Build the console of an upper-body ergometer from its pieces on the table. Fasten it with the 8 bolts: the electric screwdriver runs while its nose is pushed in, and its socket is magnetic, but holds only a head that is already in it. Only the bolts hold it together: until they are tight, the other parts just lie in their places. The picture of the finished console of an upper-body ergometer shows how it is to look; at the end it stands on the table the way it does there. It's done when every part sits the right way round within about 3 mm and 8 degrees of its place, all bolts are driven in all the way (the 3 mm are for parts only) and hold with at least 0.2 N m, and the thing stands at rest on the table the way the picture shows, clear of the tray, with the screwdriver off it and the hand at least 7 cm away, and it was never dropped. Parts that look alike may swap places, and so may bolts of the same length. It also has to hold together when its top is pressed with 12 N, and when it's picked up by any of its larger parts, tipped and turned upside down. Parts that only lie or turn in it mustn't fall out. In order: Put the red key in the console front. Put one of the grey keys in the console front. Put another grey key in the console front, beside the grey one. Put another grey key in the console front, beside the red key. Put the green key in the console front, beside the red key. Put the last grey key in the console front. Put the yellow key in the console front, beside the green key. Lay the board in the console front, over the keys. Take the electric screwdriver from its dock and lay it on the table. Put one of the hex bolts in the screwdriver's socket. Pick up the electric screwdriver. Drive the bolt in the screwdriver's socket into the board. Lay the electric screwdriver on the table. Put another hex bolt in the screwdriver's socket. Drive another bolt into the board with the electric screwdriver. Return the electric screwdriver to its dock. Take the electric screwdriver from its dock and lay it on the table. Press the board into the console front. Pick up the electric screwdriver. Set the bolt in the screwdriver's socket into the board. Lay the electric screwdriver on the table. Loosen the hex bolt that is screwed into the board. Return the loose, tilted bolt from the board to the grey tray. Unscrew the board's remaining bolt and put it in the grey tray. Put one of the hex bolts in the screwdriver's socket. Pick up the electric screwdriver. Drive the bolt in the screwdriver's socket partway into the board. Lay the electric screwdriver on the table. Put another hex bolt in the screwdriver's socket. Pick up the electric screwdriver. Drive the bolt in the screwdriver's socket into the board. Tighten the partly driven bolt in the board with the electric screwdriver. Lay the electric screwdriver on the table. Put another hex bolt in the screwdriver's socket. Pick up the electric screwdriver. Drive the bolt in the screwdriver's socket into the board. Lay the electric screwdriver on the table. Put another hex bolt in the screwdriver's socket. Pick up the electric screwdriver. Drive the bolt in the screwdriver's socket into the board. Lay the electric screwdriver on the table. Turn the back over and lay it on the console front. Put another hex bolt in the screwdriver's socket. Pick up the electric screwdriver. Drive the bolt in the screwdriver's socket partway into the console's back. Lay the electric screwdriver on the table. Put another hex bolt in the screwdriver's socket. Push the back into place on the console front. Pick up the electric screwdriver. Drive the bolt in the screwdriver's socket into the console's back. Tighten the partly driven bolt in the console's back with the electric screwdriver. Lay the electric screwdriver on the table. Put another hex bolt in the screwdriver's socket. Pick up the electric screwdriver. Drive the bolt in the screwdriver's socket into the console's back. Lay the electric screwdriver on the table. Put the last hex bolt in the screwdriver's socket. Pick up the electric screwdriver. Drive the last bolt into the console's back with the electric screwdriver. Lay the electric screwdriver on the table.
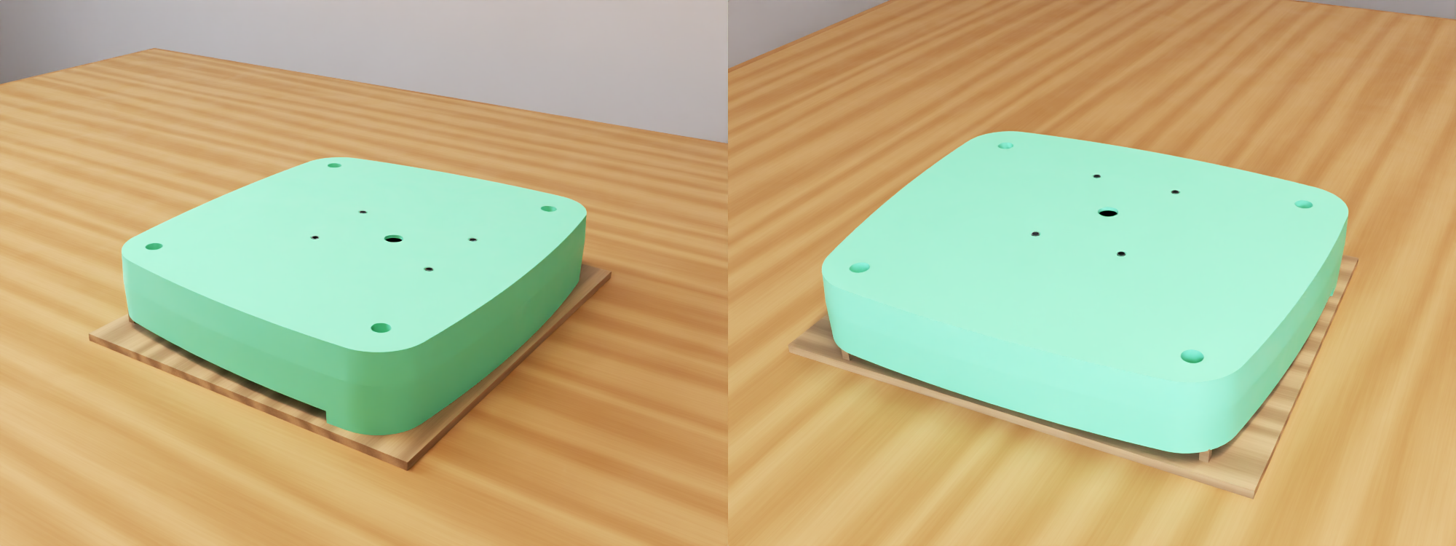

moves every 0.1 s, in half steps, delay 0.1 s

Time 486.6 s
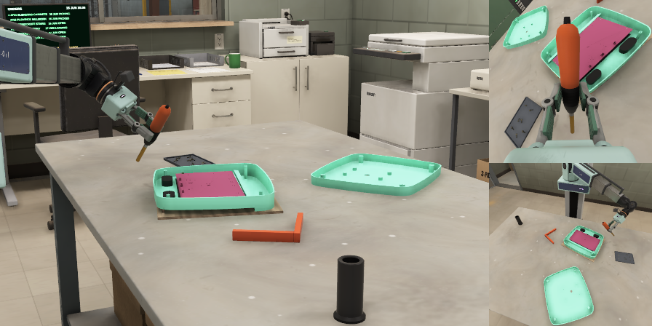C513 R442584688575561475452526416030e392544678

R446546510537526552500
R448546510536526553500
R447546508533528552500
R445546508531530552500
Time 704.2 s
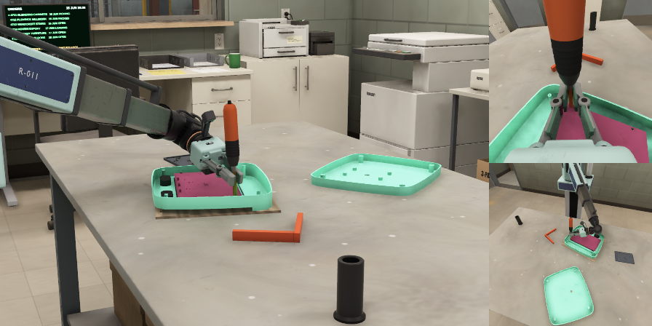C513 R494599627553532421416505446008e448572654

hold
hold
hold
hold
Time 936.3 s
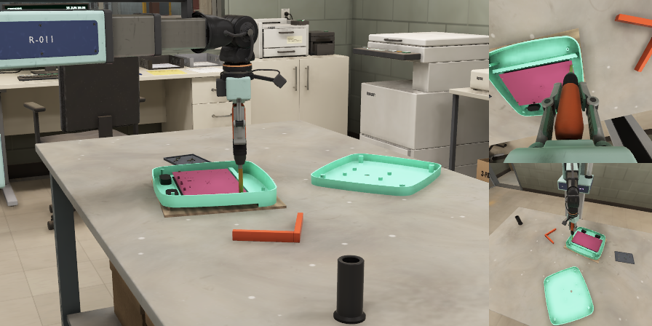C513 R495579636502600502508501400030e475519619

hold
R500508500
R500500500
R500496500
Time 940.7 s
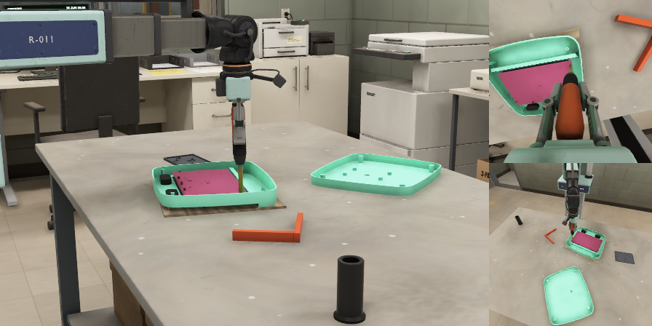C513 R495579636502600501509501400030e475519619

hold
hold
hold
hold
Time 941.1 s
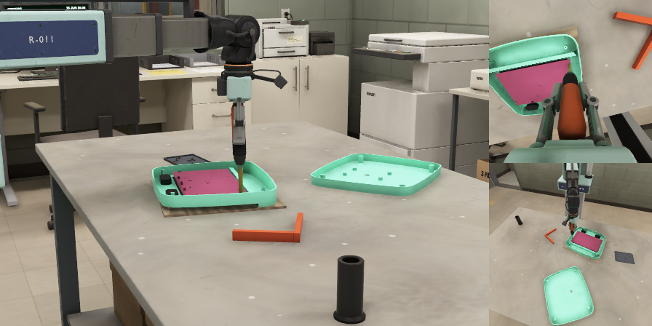C513 R495579636500600499508499400030e476519620

hold
hold
hold
hold
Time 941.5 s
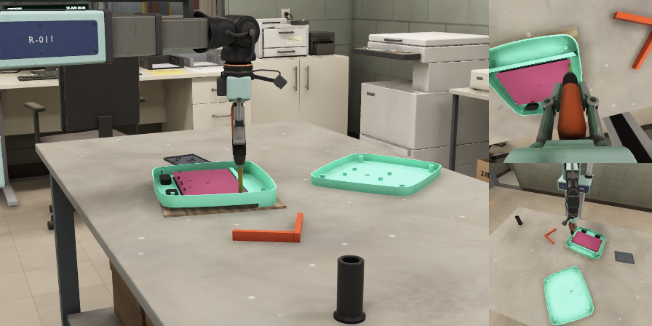C513 R495579636500600499508499400030e476519620

hold
hold
hold
hold
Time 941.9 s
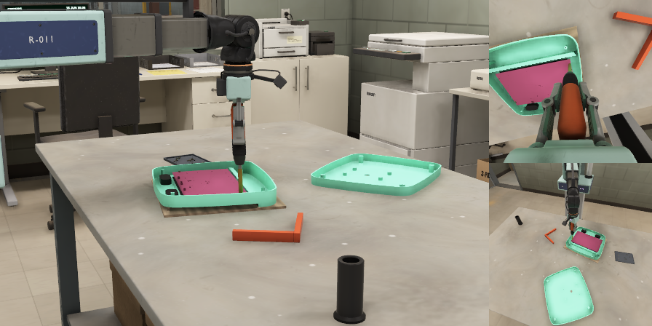C513 R495579636500600498508498400030e476519620

hold
hold
hold
hold
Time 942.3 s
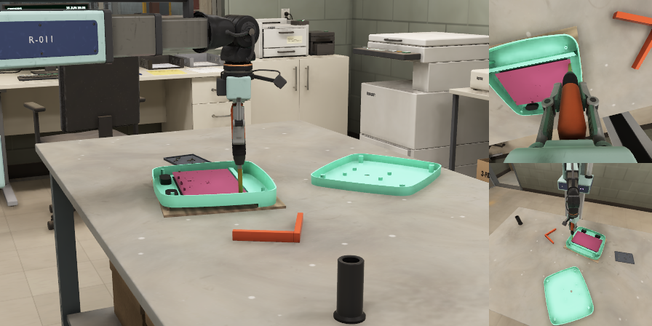C513 R495579636500600499508499400029e476519620

hold
hold
R503508501
R503500501
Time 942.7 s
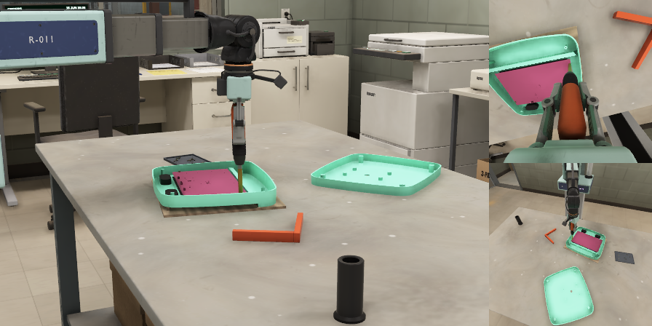C513 R495579636500600498508498400029e476519620

R503496501
hold
R505504502
R505514502
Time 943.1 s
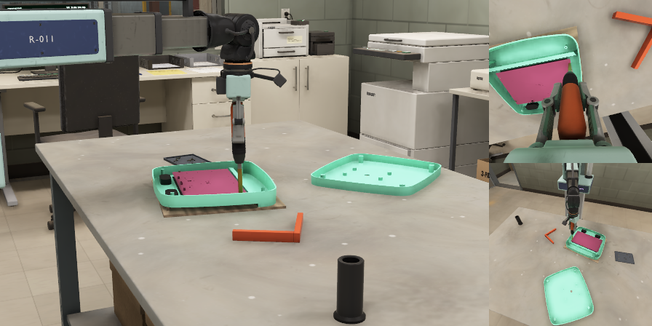C513 R495578635500600499508499400030e476519620

R505518502
hold
hold
hold
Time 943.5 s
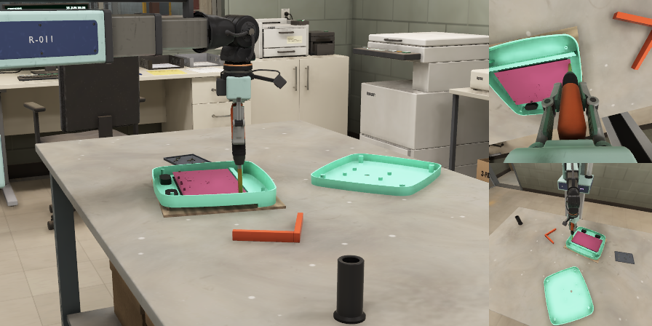C513 R495579636500600498509498400030e476519620

hold
R505512502496504501500
hold
hold
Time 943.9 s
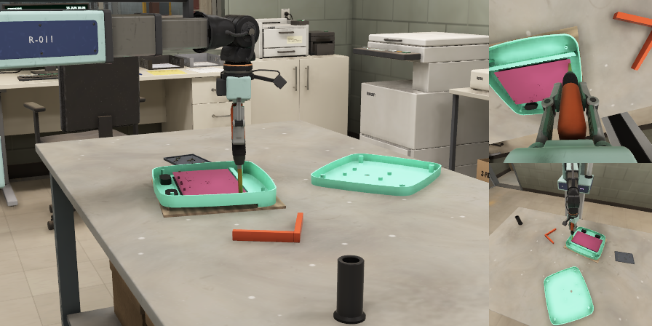C513 R495579635500600498509498400030e476519620

hold
hold
hold
hold
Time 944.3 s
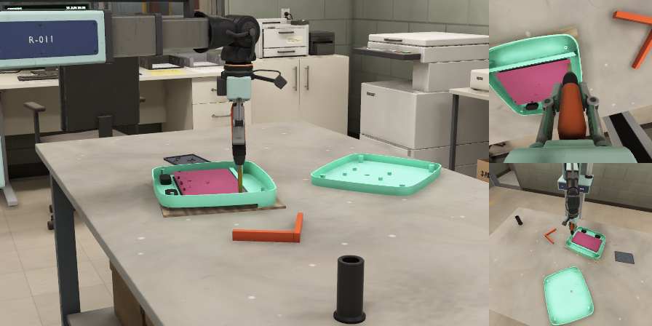C513 R495579635499600498508499400030e476519620

hold
hold
hold
hold
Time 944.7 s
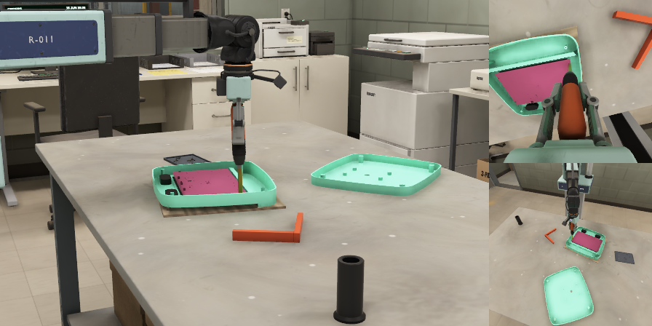C513 R495579635500600498508498400030e476519620

hold
hold
hold
hold
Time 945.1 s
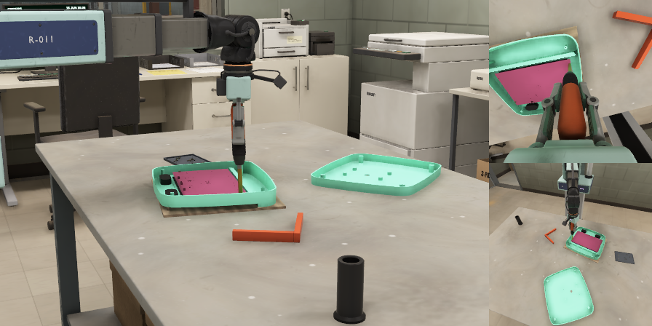C513 R495579635499600498508498400030e476519620

hold
hold
R505508502
R504502500
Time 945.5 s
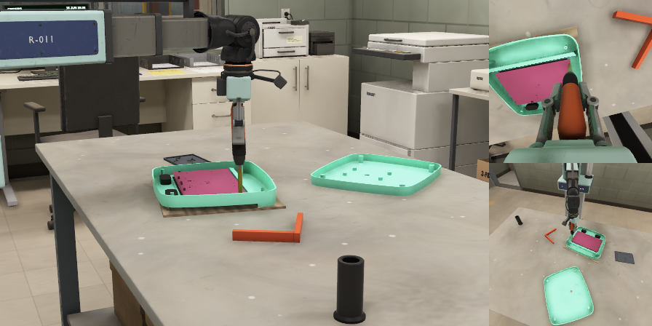C513 R495579635500600498508498400030e476519620

R503498501
R503498501
R503502501
R503512501
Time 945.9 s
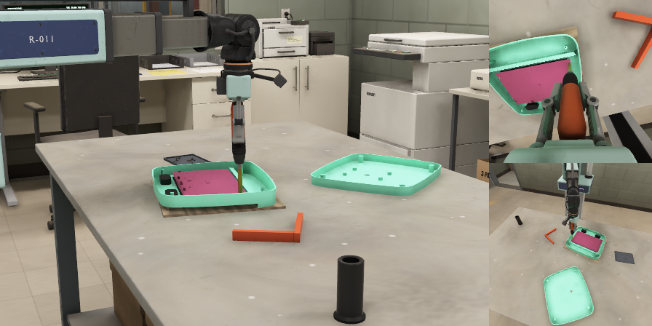C513 R495578635500600498508498400030e476519620

R504518500
hold
hold
hold
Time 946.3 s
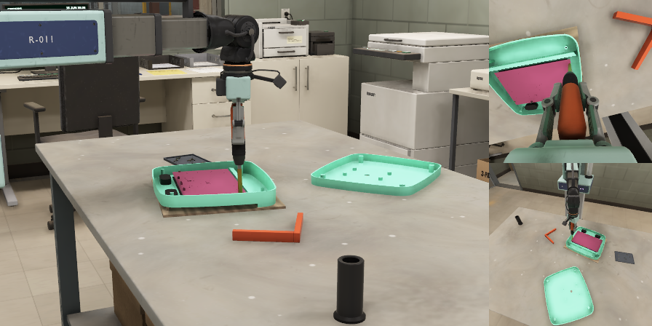C513 R495579635500600499509499400030e476519619

R503512503
hold
hold
hold
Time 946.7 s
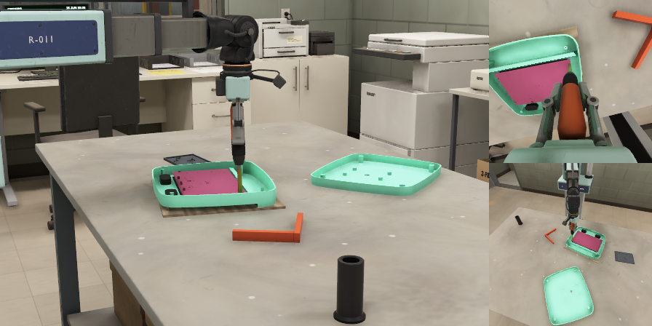C513 R495579635500600498508498400030e475519620

hold
R504512500
hold
hold
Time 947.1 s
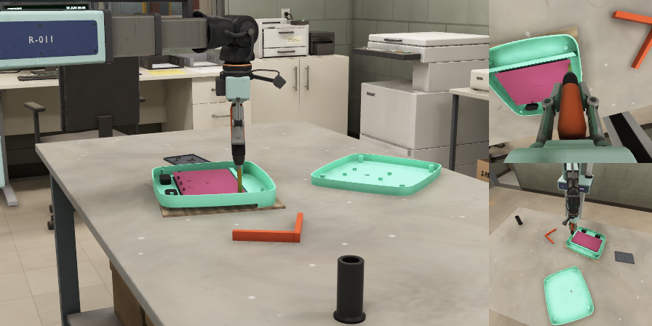C513 R495579635500600498508498400030e476519620

hold
hold
hold
hold
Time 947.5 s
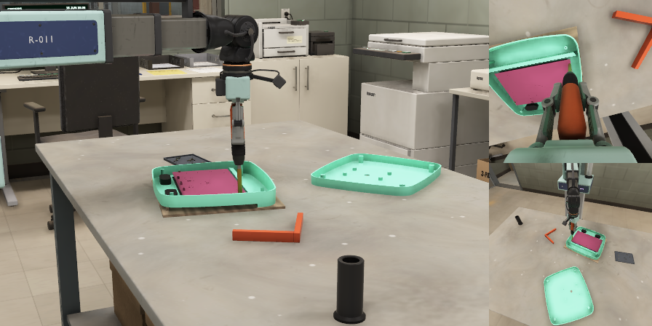C513 R495579635500600498508498400030e476519620

hold
hold
hold
hold
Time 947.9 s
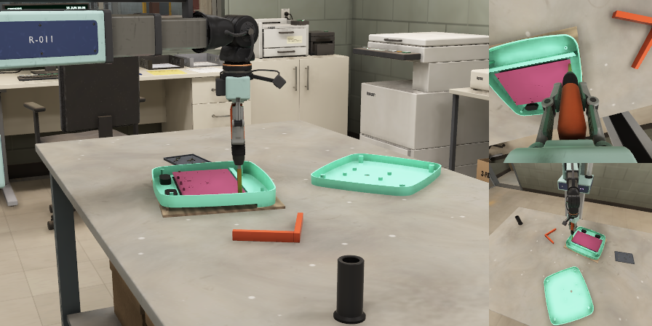C513 R495579635500600498508498400030e476519620

hold
hold
hold
hold
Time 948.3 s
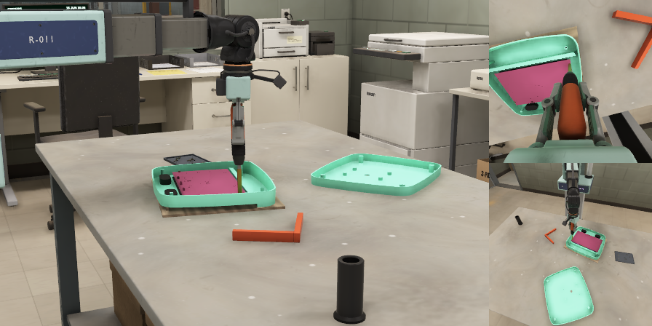C513 R495579635500600498508498400030e476519620

hold
R505504502
R503498501
hold
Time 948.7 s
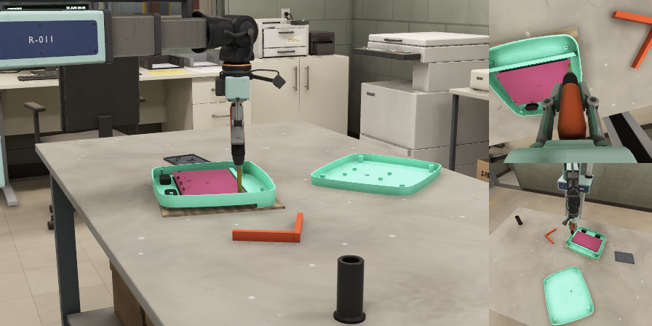C513 R494579635500600498508498400030e475519620

R503502501
R503512501
R504518500
R504518500
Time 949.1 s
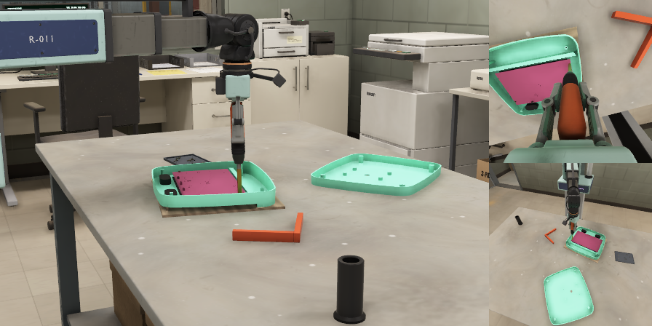C513 R495578635500600498508498400030e475519620

hold
hold
hold
hold
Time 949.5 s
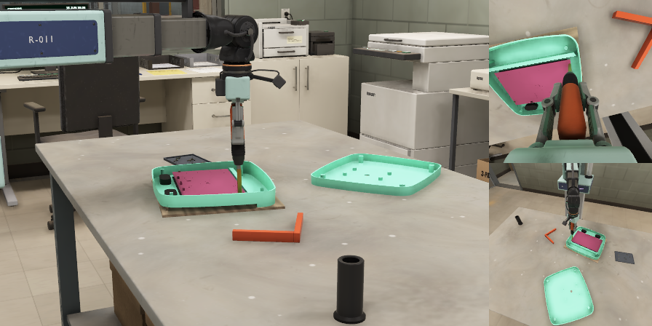C513 R495579635500600499508499400030e475519619

hold
hold
hold
hold
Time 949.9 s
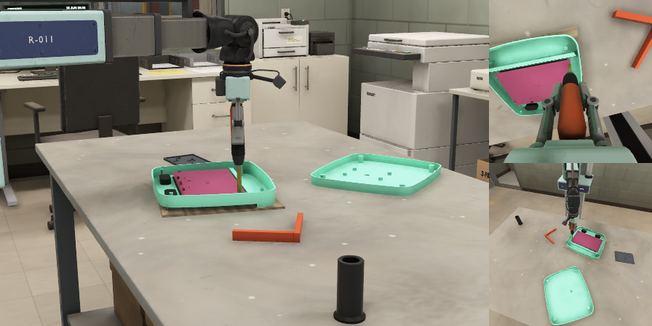C513 R495579635500600498508498400030e476519620

hold
hold
hold
hold
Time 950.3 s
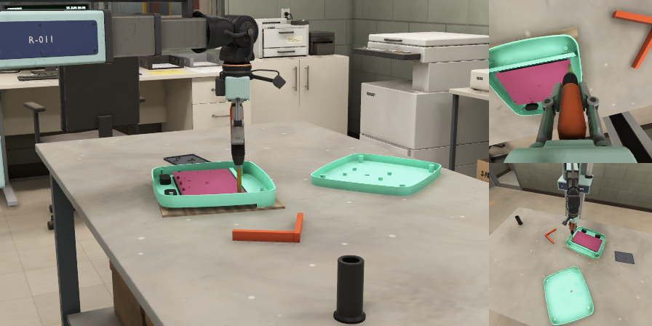C513 R494579635500600498508498400030e475519619

hold
hold
hold
hold
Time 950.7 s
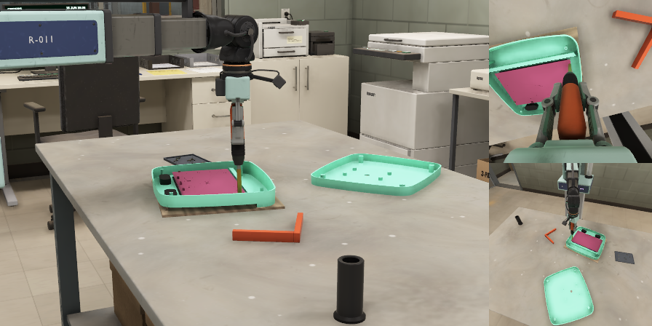C513 R494579635500600499508499400030e476519619

hold
hold
hold
hold
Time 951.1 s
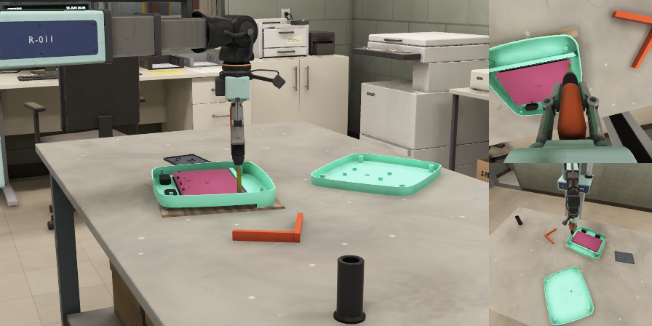C513 R494579635500600498508498400030e475519619

hold
R505510502
R503504501
R502498499
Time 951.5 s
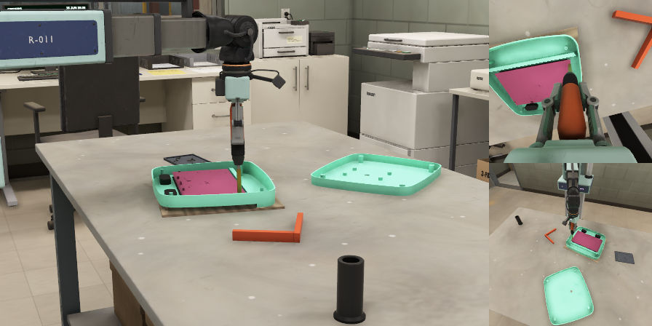C513 R495579635500600498508498400030e476519620

R503498501
R503504501
R503514503
R503518503
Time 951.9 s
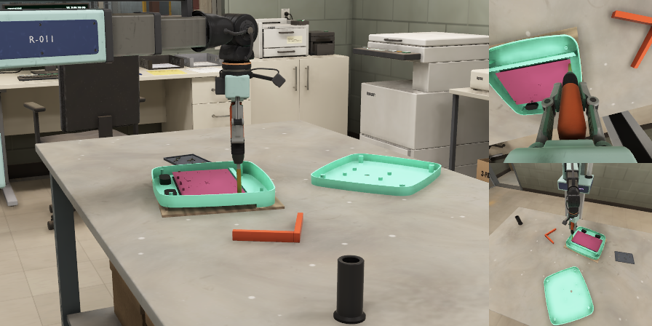C513 R494578635500600498508498400030e475519619

R503516503
hold
hold
hold
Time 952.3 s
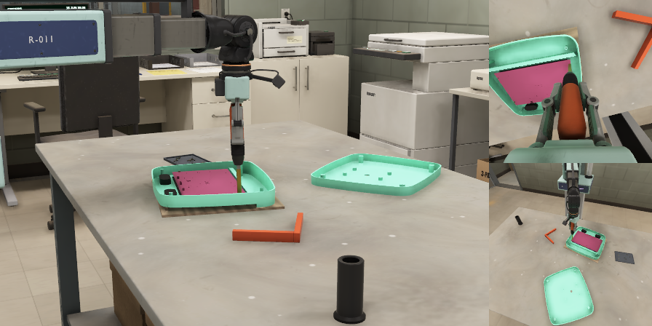C513 R494579635500600498508498400030e475519620

hold
hold
hold
hold
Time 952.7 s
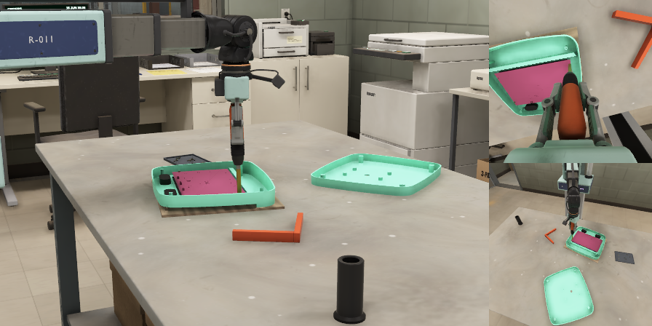C513 R494579635501600498508498400030e475519619

hold
hold
hold
hold
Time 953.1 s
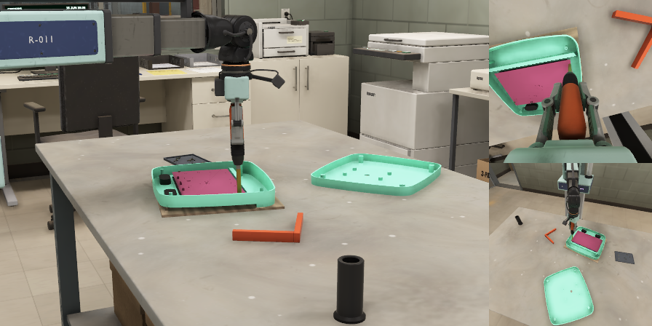C513 R494579635501600498508498400030e475519620

hold
hold
hold
hold
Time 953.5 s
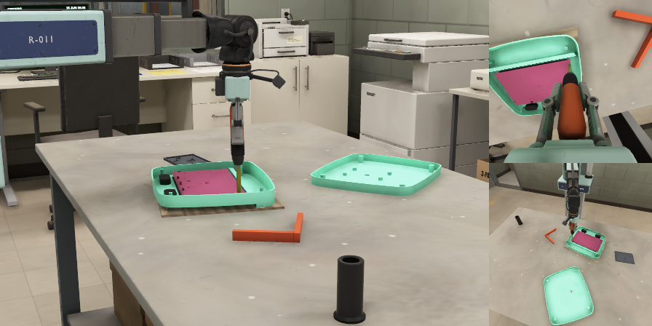C513 R494579635500600498508498400030e475519620

hold
hold
hold
hold
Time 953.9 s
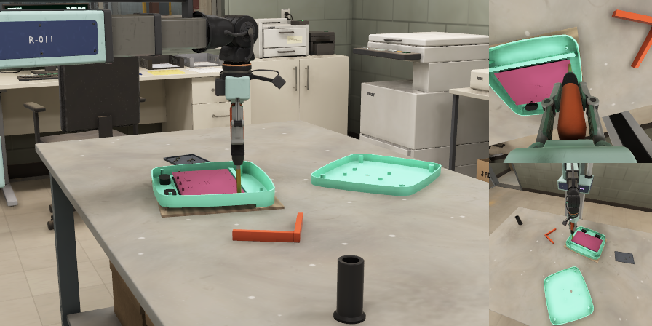C513 R494579635500600498508498400030e475519620

hold
R505510502
R503504501
R503498501
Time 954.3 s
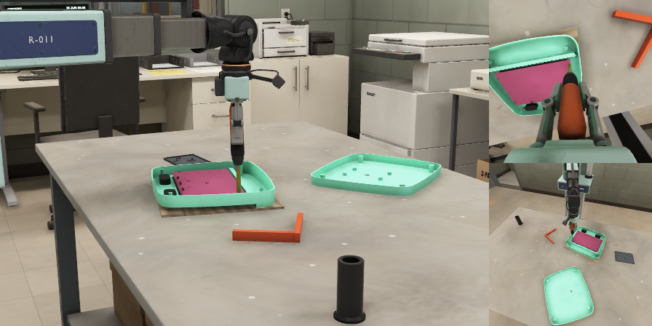C513 R494579635500600498508498400030e475519620

R503496501
R502502499
R503512501
R503518501
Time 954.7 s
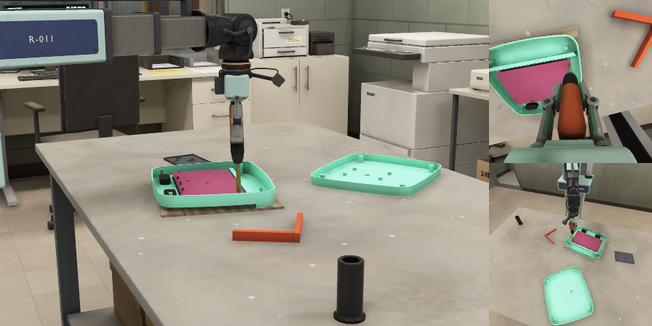C513 R494578635500600498508498400030e475519619

R503516503
hold
hold
hold
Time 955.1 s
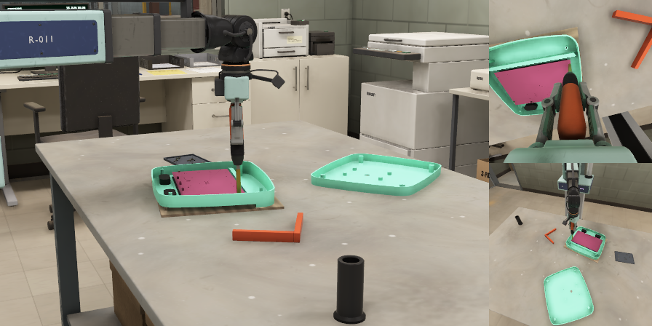C513 R494579635500600498508498400030e475519619

hold
hold
hold
hold
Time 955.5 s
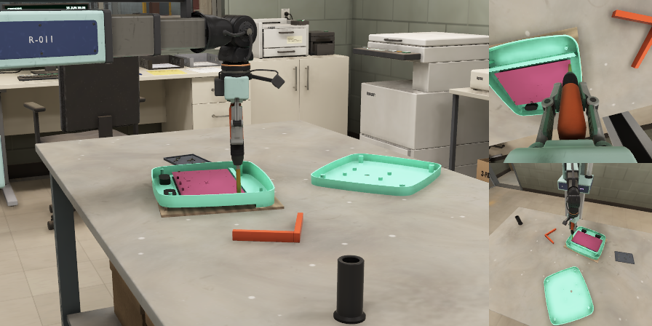C513 R494579635500600498508498400030e475519619

hold
hold
hold
hold
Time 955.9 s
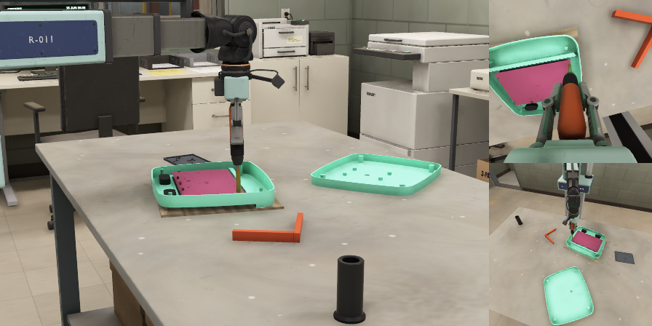C513 R494579635501600498508498400030e475519619

hold
R503512501
hold
hold
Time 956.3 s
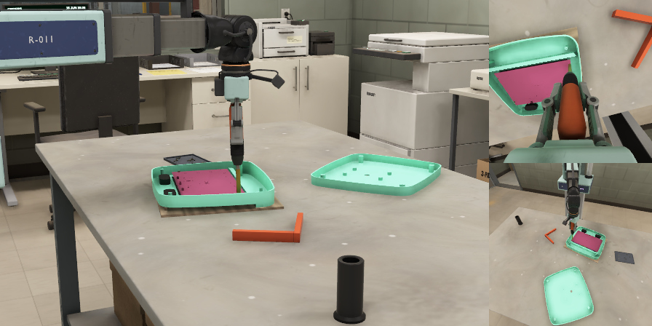C513 R494579635500600498508498400030e475519619

hold
hold
hold
hold
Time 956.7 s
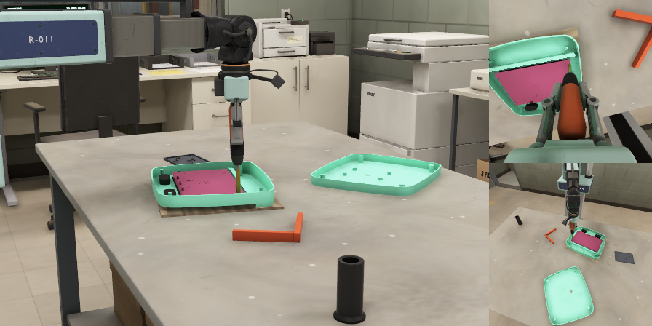C513 R494579635501600498508498400030e475519619

hold
hold
hold
hold
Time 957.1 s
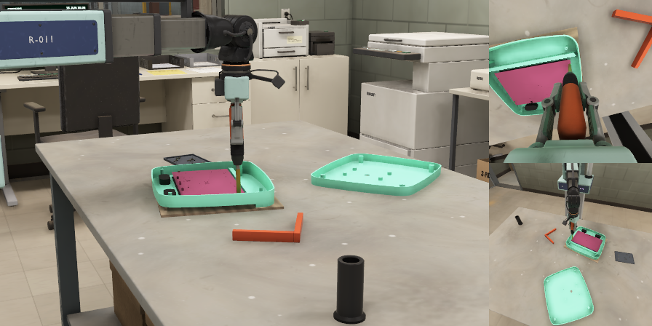C513 R494579635500600498508498400030e475519619

hold
hold
hold
hold
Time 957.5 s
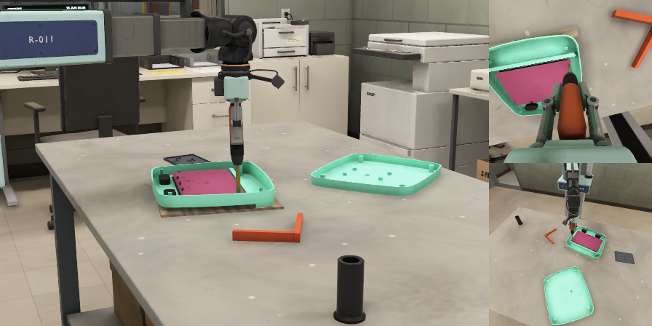C513 R494579635501600498508498400030e475519619

hold
hold
hold
hold
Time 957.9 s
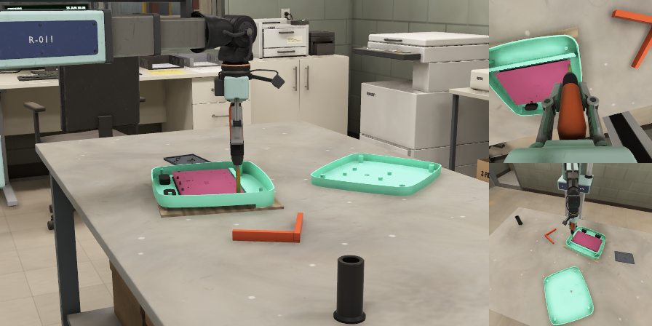C513 R494579635500600498508498400030e475519619

hold
hold
hold
hold
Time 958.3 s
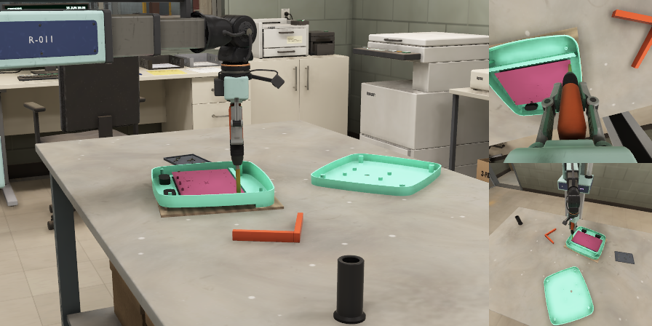C513 R494579635501600498508498400030e475519619

hold
hold
hold
hold
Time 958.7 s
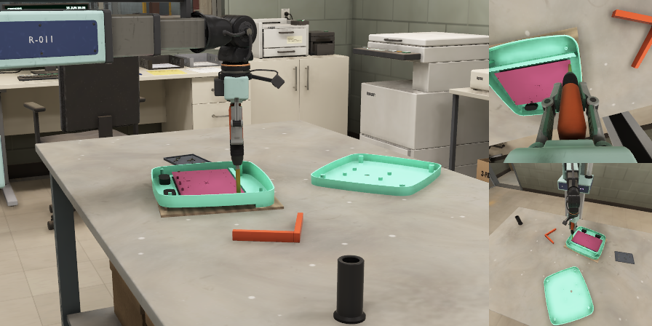C513 R494579635501600498508498400030e475519619

R505514502495502504500
R506518504495506504500
R507520506495510504500
R507522508493514505500
